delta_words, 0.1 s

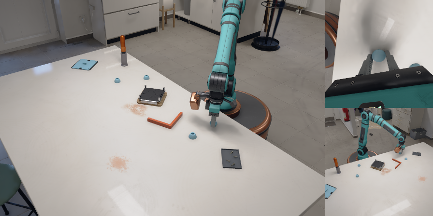R 250 907 1199, 0 100 0, -25 0 -97, 37. Base. Camera 1691, 0 57 82, 100 0 0

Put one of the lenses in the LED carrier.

R right 1 up 1 close 6 B500500500
